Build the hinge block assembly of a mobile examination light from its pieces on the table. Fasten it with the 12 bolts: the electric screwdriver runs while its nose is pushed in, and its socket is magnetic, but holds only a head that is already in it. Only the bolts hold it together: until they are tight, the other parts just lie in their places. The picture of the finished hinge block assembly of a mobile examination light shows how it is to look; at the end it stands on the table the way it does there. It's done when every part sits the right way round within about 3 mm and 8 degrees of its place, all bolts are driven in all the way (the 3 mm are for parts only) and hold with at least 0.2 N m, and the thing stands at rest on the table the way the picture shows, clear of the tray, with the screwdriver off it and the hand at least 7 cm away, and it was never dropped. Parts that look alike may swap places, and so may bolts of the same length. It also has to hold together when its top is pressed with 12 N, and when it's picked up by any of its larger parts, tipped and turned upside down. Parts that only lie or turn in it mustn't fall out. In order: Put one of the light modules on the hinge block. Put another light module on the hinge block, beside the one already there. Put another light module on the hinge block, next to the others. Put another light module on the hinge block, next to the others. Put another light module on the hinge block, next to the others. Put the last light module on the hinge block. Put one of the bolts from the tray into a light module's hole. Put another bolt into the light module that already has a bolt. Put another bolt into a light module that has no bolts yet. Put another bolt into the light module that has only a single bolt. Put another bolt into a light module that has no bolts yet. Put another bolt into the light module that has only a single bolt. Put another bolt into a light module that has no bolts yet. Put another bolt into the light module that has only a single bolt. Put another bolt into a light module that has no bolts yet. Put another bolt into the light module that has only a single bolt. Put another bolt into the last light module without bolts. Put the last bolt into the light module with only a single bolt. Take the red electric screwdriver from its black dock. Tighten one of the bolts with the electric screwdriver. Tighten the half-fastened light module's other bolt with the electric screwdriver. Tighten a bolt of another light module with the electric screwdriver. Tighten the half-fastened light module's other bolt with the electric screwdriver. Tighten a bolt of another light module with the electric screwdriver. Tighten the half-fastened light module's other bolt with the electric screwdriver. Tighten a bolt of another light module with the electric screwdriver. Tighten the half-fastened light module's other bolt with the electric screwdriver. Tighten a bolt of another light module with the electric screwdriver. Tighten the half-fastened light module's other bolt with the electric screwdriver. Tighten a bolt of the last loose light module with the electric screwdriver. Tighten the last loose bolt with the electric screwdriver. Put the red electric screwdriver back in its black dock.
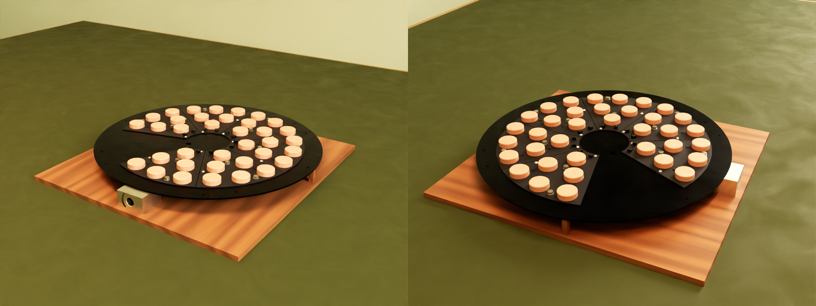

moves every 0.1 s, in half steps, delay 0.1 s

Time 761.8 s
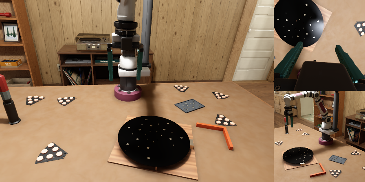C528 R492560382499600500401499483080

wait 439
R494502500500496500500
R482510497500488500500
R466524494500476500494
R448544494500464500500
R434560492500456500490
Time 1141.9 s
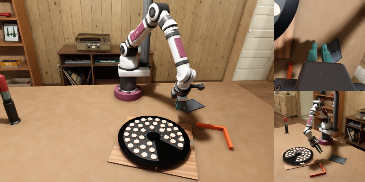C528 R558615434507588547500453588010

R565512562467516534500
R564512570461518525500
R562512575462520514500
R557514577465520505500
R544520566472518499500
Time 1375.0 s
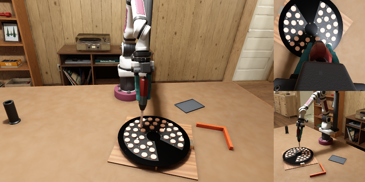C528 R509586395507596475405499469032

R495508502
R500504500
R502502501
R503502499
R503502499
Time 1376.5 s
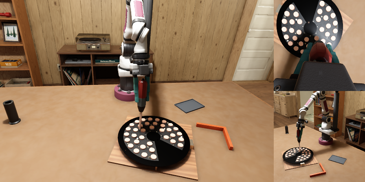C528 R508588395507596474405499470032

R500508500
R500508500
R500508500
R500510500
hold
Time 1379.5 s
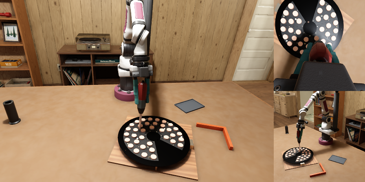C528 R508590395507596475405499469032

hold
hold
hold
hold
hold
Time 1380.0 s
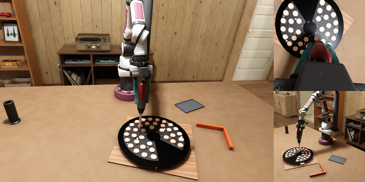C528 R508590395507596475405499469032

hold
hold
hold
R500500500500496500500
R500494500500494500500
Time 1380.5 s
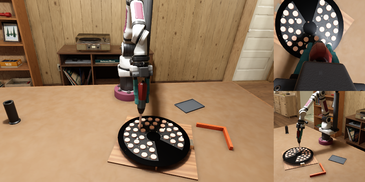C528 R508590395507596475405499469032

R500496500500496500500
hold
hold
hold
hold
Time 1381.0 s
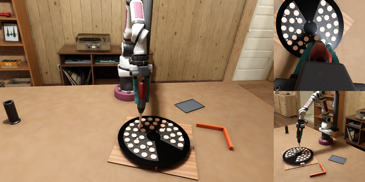C528 R508590395508596475406499467032

hold
hold
hold
R500498500
R500494500
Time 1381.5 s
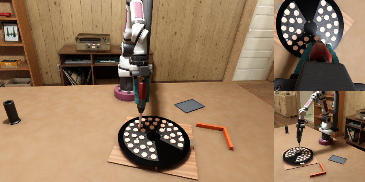C528 R508590395508596475406499467032

R499492502
R499492502
R500494500
hold
hold
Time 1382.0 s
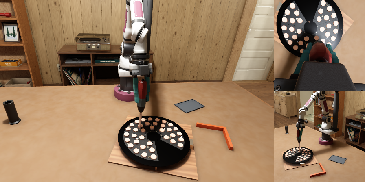C528 R508589395508597475406499467032

hold
hold
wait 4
R500490500
R503482503
R512482522
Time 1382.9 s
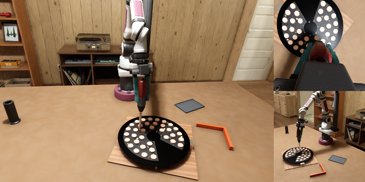C528 R508587396508596475406499467032

R521486543500502500500
R528494559
R528500563503504499500
R523502555
R516502539
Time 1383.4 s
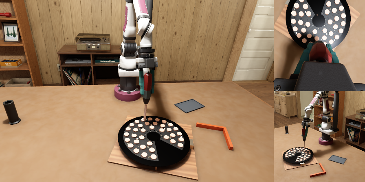C528 R514586408507596474405499469032

R509500521
R503498508500502500500
R499498502
R500498500500500500500
hold
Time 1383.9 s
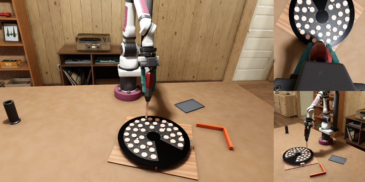C528 R516586412507597475405499470032

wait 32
R499500502
R500504506
R501506509
R501506507
R502504505
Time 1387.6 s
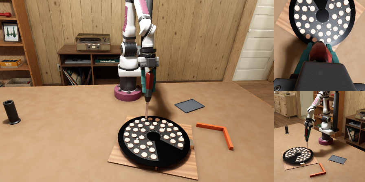C528 R516587413507597475405499470032

R501504503
hold
R498500499
R496500498
R494500498
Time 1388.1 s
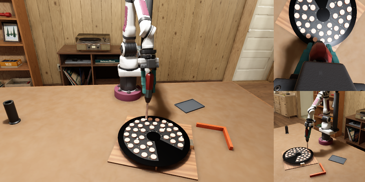C528 R516588414507596475405499470032

hold
hold
R502498501
R504498502
R506498502
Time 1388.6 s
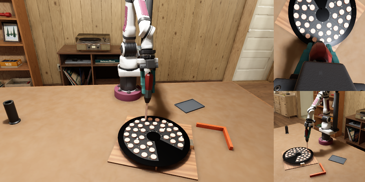C528 R516588414507597475405499470032

R506498502
hold
R502502501
R500504500
R500506500
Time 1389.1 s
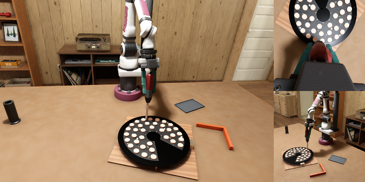C528 R517588414507597475405499470032

R500508500
R502510501
R502510501
hold
hold
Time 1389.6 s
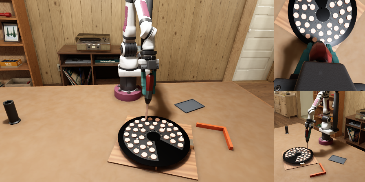C528 R516589414506597475405498470032

R502508501
hold
hold
hold
hold
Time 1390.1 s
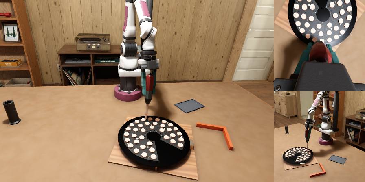C528 R516589414506597475405498470032

hold
hold
hold
R502510501
hold
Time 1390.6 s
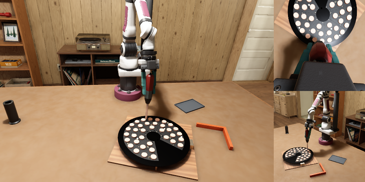C528 R516589414506597475405498470032

hold
hold
hold
R502512501
hold
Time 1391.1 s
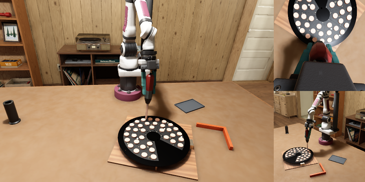C528 R516589414506597475405498470032

hold
hold
R500512500
hold
hold
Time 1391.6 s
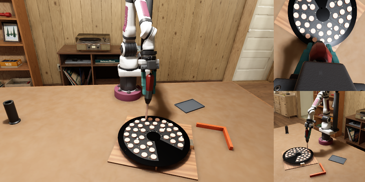C528 R516589414506597475405498470032

hold
hold
hold
hold
hold
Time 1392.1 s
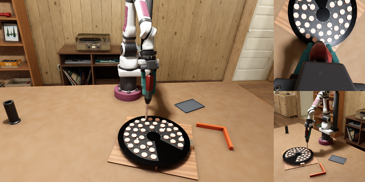C528 R516589414507597475405499470032

hold
hold
hold
hold
hold
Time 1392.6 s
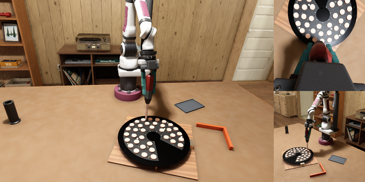C528 R516589414507597475405499470032

hold
hold
R502508501501496498500
R502504501501492498500
R502502501
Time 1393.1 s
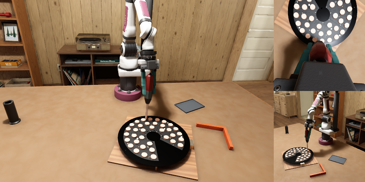C528 R516589414507597475405499469032

hold
hold
hold
hold
hold
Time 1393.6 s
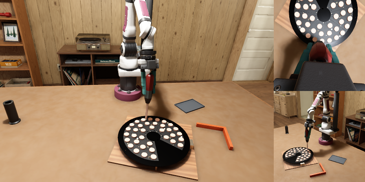C528 R516589414507597475406499466032

hold
hold
R502504501
R502500501
R502498501
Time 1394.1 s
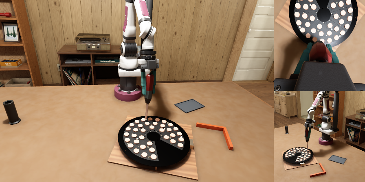C528 R516589414507597475406498466032

R502498501
hold
R500500500
hold
hold
